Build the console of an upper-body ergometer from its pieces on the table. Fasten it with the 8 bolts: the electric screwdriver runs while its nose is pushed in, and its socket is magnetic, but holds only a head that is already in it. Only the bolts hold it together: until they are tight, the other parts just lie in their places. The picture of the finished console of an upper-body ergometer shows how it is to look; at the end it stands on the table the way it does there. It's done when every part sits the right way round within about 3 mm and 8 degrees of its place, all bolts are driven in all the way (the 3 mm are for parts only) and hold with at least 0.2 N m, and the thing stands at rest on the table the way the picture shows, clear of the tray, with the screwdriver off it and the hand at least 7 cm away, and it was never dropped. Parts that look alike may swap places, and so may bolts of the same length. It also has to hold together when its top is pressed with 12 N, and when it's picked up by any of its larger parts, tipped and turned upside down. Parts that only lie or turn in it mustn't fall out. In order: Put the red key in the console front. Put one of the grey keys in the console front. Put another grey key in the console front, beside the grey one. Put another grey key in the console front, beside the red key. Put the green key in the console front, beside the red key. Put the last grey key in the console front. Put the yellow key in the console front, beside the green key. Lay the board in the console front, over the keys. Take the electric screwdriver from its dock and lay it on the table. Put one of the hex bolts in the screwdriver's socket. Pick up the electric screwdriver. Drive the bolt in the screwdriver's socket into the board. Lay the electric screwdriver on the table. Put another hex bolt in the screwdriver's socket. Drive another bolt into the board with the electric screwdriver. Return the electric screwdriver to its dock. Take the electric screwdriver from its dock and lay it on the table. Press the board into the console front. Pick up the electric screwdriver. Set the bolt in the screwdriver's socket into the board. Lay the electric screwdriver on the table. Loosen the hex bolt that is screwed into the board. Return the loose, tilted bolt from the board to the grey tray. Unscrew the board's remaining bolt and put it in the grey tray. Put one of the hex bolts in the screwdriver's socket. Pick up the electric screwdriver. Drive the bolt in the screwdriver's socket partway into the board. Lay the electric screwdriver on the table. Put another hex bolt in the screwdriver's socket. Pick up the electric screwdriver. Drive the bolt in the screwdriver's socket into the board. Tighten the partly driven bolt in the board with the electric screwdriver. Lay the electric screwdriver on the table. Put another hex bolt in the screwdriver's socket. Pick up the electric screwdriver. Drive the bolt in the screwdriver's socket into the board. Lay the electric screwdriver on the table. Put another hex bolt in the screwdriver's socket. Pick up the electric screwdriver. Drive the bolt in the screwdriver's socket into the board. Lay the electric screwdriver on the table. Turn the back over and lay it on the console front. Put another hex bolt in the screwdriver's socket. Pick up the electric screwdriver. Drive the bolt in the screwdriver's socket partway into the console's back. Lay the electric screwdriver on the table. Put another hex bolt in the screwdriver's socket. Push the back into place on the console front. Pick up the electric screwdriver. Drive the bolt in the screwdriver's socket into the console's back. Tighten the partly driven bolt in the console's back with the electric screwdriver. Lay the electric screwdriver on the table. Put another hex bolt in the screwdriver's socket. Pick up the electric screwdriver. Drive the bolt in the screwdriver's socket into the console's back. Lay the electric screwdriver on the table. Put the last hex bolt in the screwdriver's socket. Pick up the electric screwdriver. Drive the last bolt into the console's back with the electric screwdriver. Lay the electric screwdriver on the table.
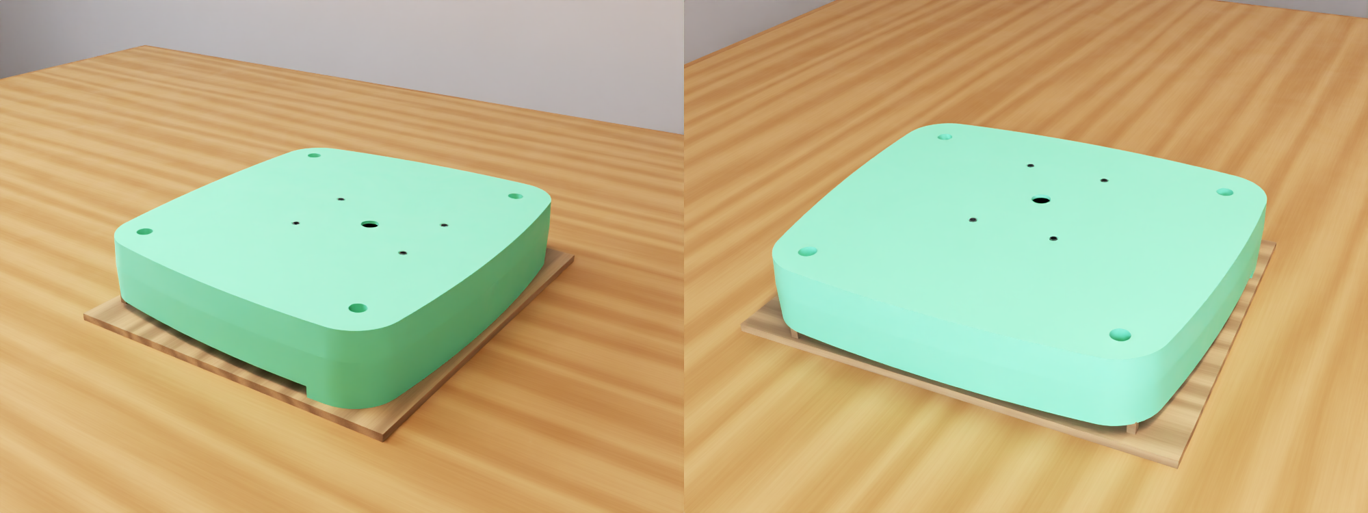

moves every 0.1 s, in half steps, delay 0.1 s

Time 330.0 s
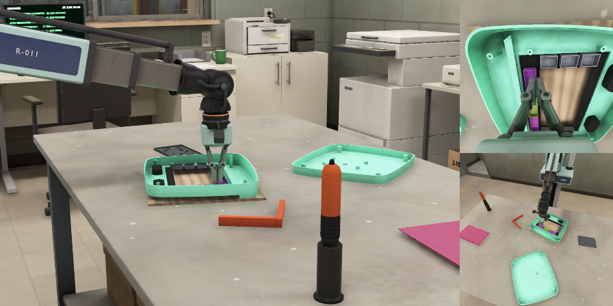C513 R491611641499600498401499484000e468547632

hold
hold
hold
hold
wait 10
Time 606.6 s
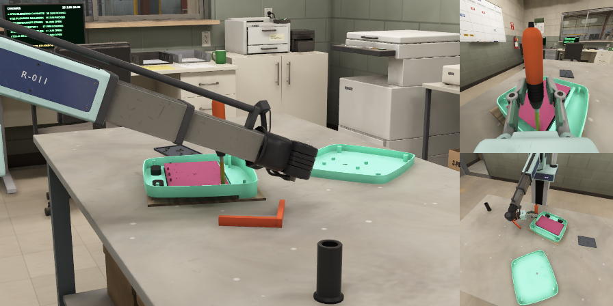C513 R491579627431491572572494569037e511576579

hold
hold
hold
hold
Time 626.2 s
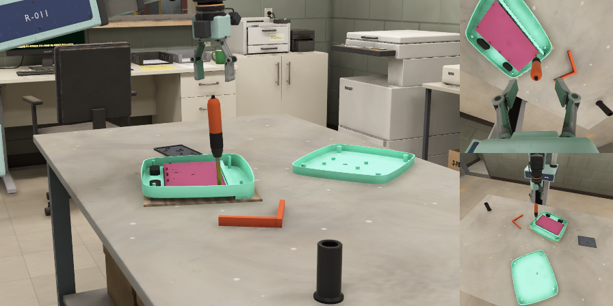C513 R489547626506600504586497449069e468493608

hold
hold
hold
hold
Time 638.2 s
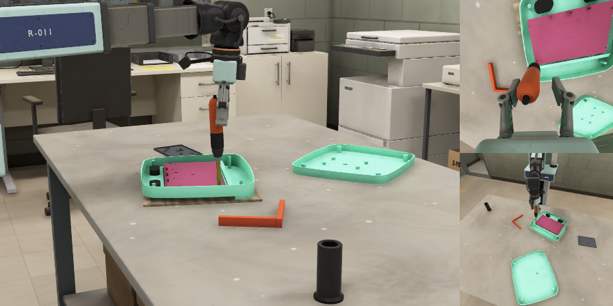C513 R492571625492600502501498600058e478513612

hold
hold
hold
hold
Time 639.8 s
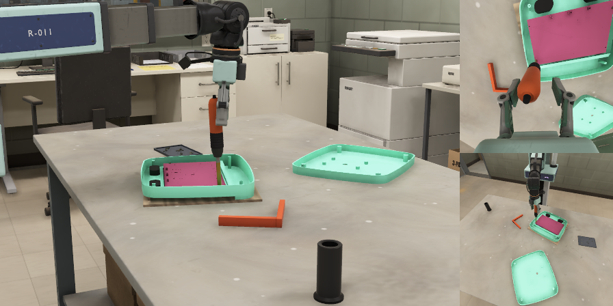C513 R492571625492600502501498600058e478513612

hold
hold
hold
hold
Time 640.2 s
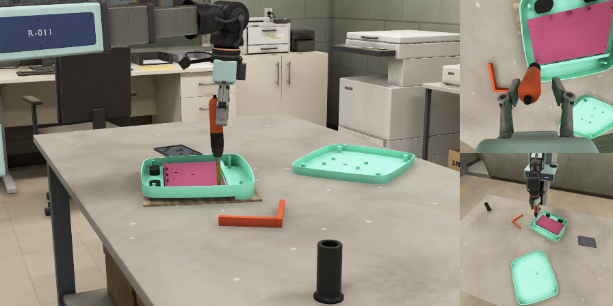C513 R492571625492600502501498600058e478513612

hold
hold
hold
hold
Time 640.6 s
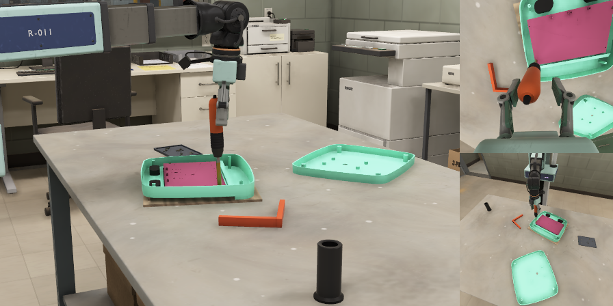C513 R492571625492600502501498600058e478513612

R500500500502500499500
R495498498503500497500
R492494495503500492500
R487492494503500490500
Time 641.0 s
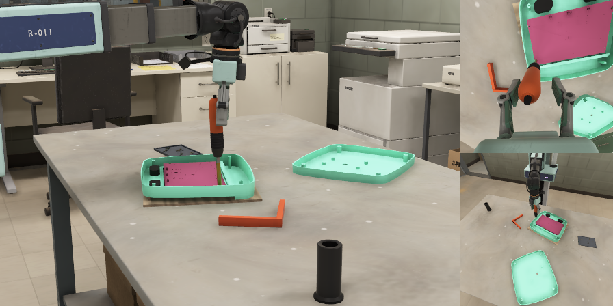C513 R492571625492600503501497600058e477513611

R487492494504500488500
R487494494505500490500
R487494494505500490500
R492494495
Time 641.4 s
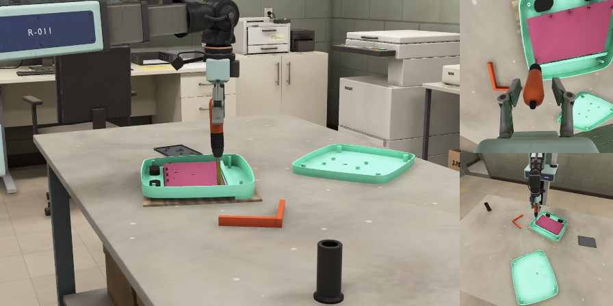C513 R490570624498600505501495600058e472512609

hold
hold
R500500500500500500460
R500500500500500500460
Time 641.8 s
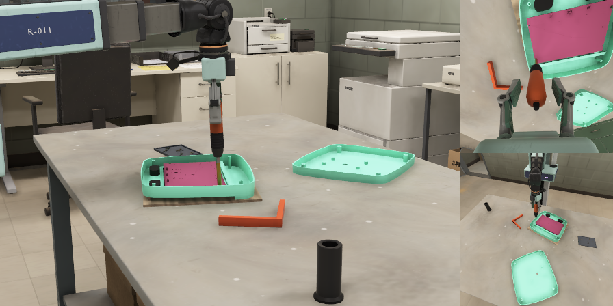C513 R489570623501600506501494600058e469511607

R500500500500500500460
R500500500500500500460
R500502500500500500490
R500502500500500500490
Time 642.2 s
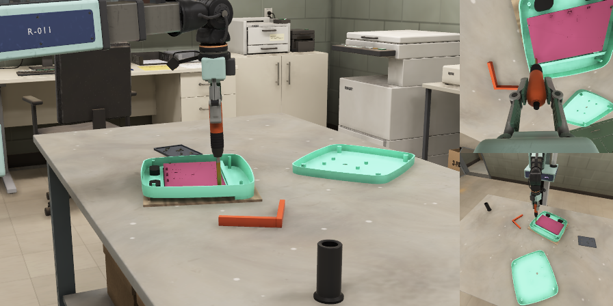C513 R489569623501600506501494600030e469511607

R500502500500500500490
hold
hold
hold
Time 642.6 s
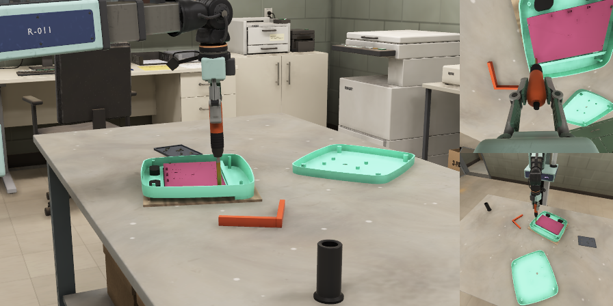C513 R489569623502600506501494600030e469511607

hold
hold
hold
hold
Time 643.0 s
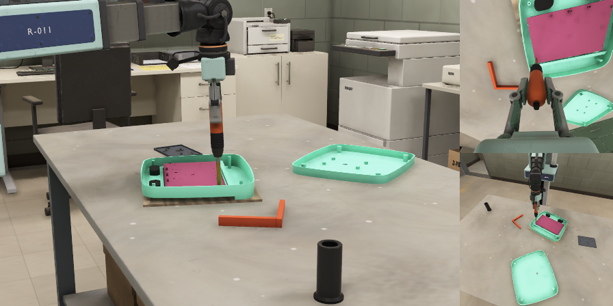C513 R489569623502600506501494600029e469511607

R498500501
hold
hold
hold
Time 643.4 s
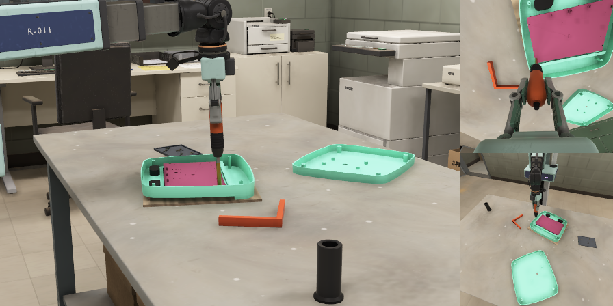C513 R489569623502600506501494600030e468511607

hold
hold
R500502500
R500508500
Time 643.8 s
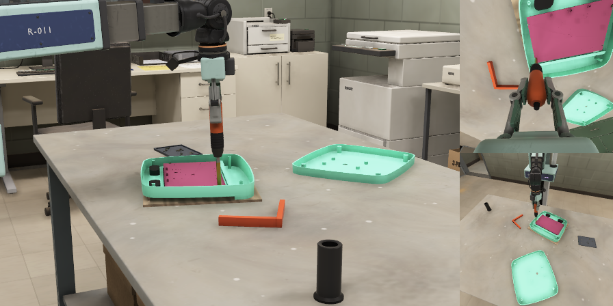C513 R489569623502600506501494600030e468511607

R500512500
R500514500
hold
R500512500
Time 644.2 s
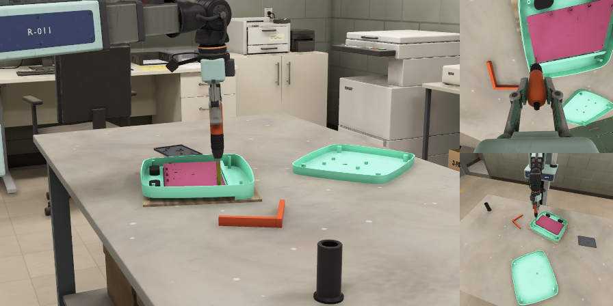C513 R489570623503600507500493600030e468512607

R501512502
R501514504495502504500
R501516508493500505500
R503516507491500506500
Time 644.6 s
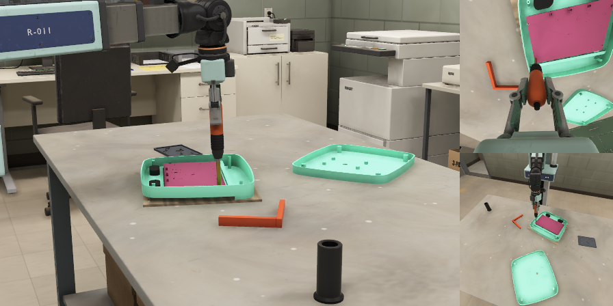C513 R489570623503600507501493600030e468512607

R502516510493500505500
R502516510493500505500
R503516512491500506500
R505516513491500506500
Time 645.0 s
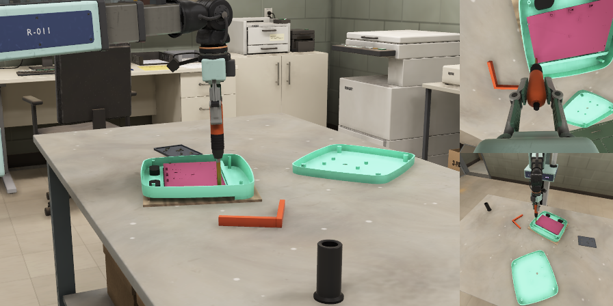C513 R489570624502600504501496600030e469512610

R506518515
R506518515493500505500
R506516515
R507518517493500505500
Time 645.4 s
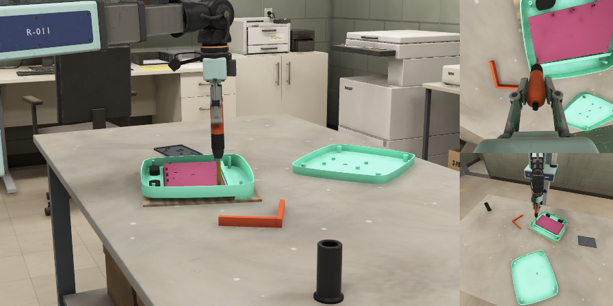C513 R490570625501600500501500600030e470512613

R507518517493500505500
R505518519493500505500
R506518521493500505500
R506518521491500506500
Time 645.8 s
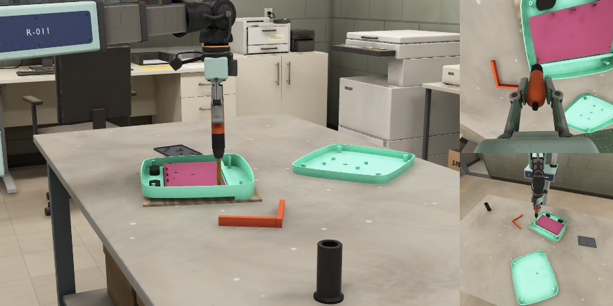C513 R490570626500600497501503600030e472512615

R506518521
R505518519493500505500
hold
hold
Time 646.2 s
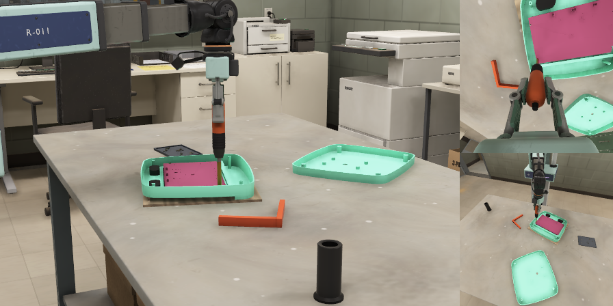C513 R490570627499600495501505600030e473512617

hold
hold
hold
hold
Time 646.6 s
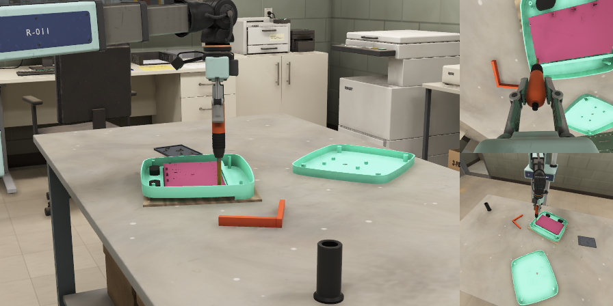C513 R490570627499600494501506600030e473512618

hold
hold
hold
hold
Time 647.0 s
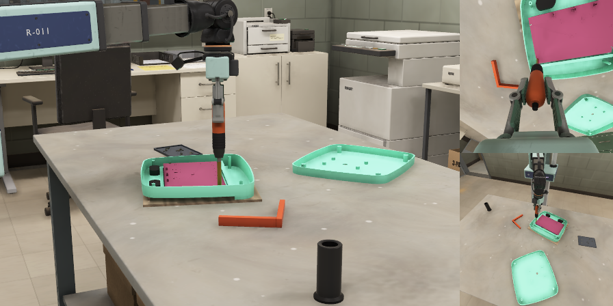C513 R490570627499600494501506600030e473512618

hold
hold
hold
hold
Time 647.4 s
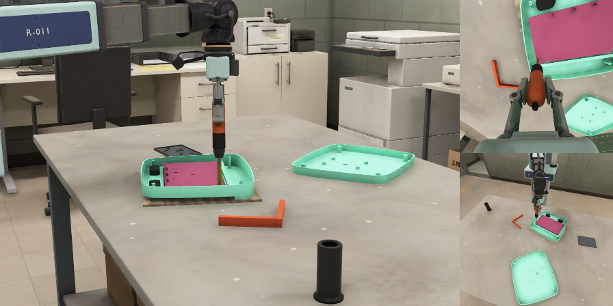C513 R490570627498600494501506600029e473512618

hold
hold
hold
R504518509
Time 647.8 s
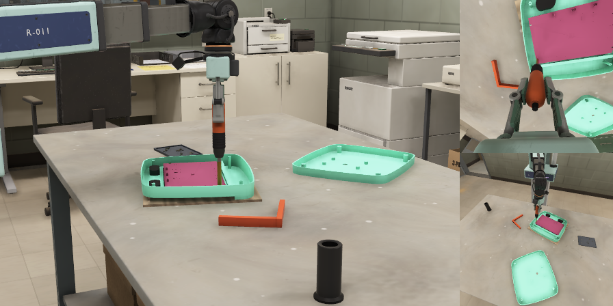C513 R490571627498600493501507600030e473513619

R504516509
hold
hold
hold
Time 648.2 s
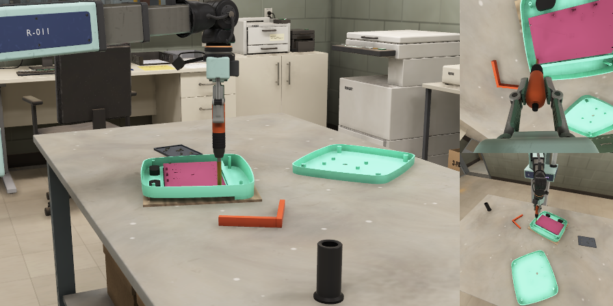C513 R490571627498600493501507600030e473513619

hold
hold
hold
hold
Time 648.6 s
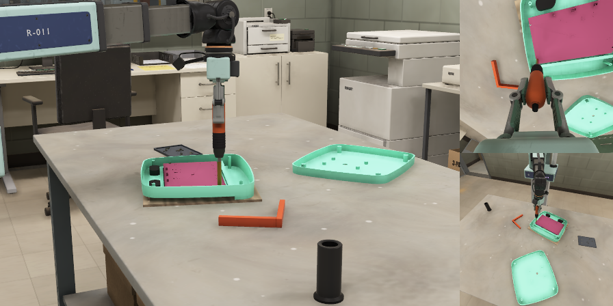C513 R491571627498600493501507600030e473513619

hold
hold
hold
hold
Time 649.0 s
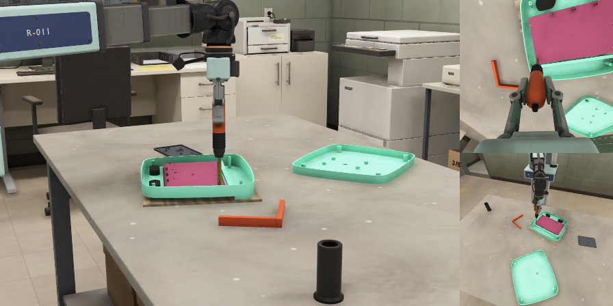C513 R491571627498600493501507600030e473513619

hold
hold
hold
hold
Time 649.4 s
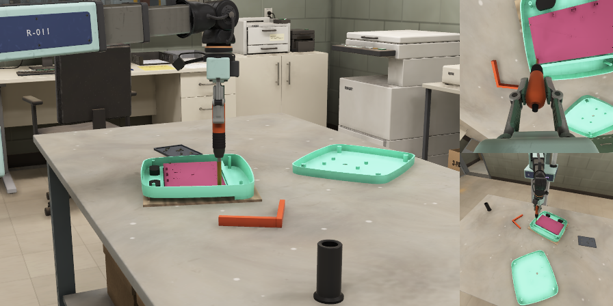C513 R491571627498600493501507600030e473513619

hold
hold
hold
hold
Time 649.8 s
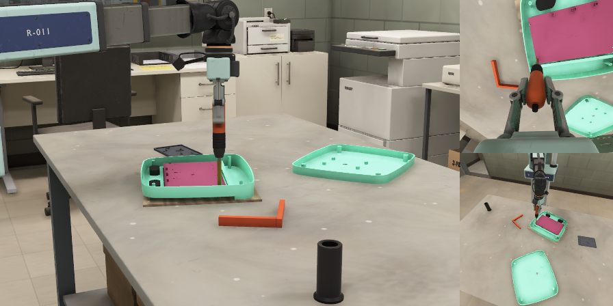C513 R491571627498600493501507600030e473513619

hold
hold
hold
hold
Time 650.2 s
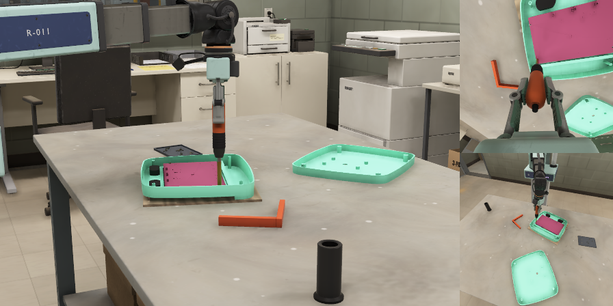C513 R491571627498600493501507600030e473513619

hold
hold
hold
hold
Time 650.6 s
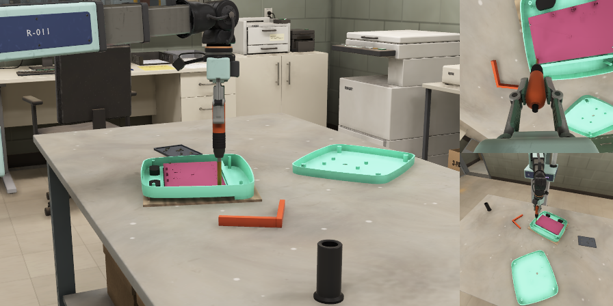C513 R491571627498600493501507600030e473513619

hold
hold
hold
hold
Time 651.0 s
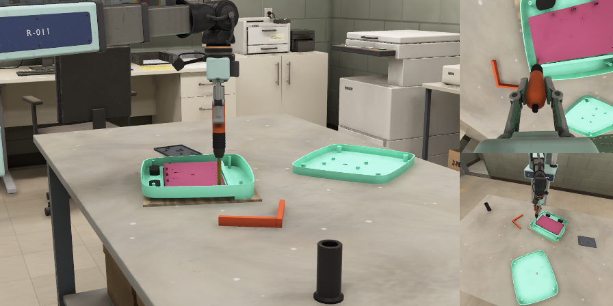C513 R491571627498600493501507600030e473513619

hold
hold
hold
hold
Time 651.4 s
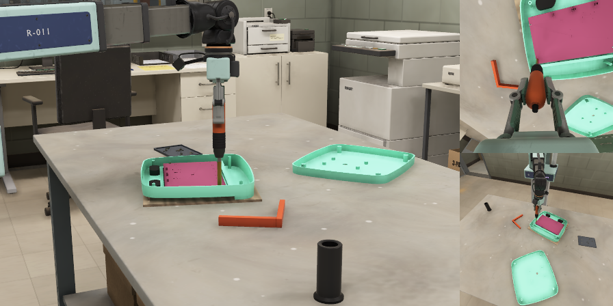C513 R491571627498600493501507600030e473513619

hold
hold
hold
hold
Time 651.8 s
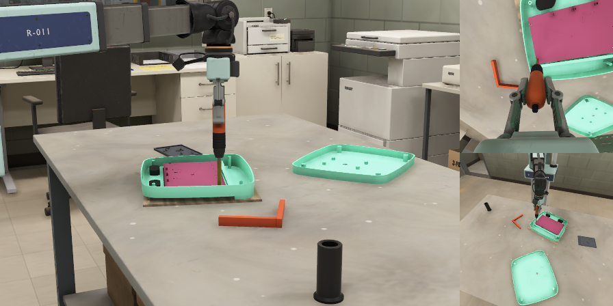C513 R491571627498600493501507600030e473513619

hold
hold
hold
hold
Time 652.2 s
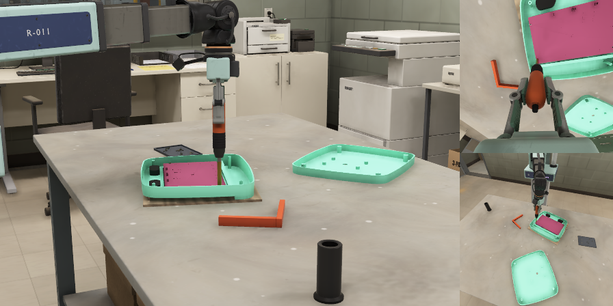C513 R491571627498600493501507600030e473513619

hold
hold
hold
hold
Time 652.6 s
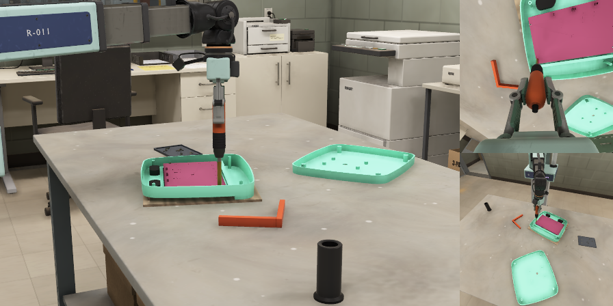C513 R491571627498600493501507600030e473513619

hold
hold
hold
hold
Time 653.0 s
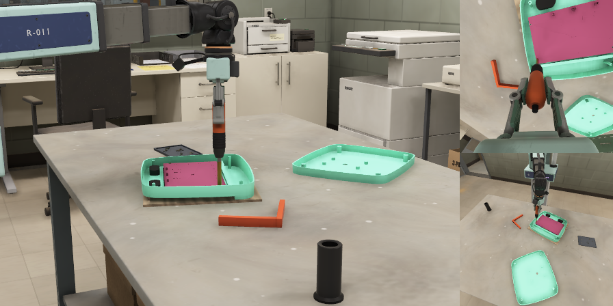C513 R491571627498600493501507600030e473513619

hold
hold
hold
hold
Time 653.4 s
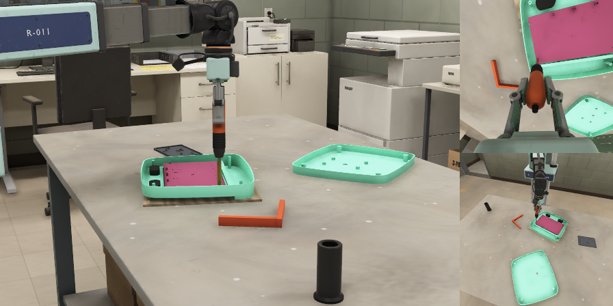C513 R491571627498600493501507600030e473513619

hold
hold
hold
hold
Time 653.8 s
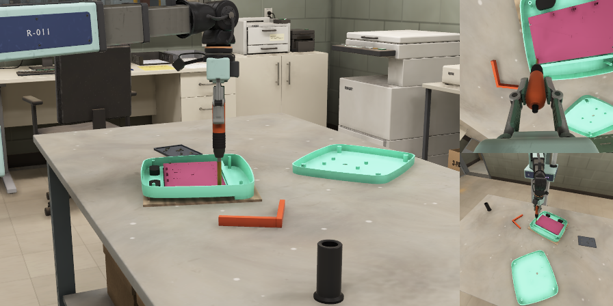C513 R491571627498600493501507600030e473513619

hold
hold
hold
hold
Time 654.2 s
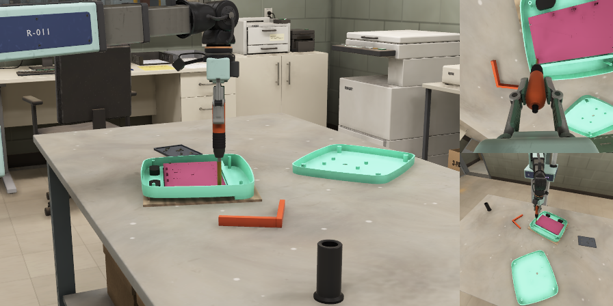C513 R491571627498600493501507600030e473513619

hold
hold
hold
hold
